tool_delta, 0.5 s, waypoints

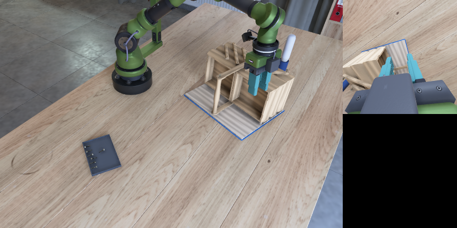R 267 554 695, 5 100 -8, -84 0 -54, 34. Camera 1533, 0 69 72, 100 -1 0

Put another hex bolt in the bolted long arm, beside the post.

R481670544497465446500
